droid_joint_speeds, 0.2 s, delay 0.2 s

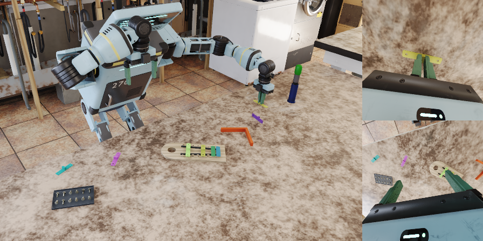R joints 142 28 -68 103 -64 114 -96, 417 -115 345, 0 -1 -100, 0 100 -1, 110. L joints 98 80 -74 72 88 -81 79, 457 646 17, 0 0 -100, 100 -5 0, 7. Torso joints 330. Base. Camera 1482 -771 915, -66 54 -53, 62 79 3

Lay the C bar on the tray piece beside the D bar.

[0.00, 0.00, 0.00, 0.00, 0.00, 0.00, 0.00, 0.00, 0.04, 0.02, 0.04, 0.03, -0.01, -0.08, 0.01, 1.00, 0.000, 0.000, 0.000, 0.00]
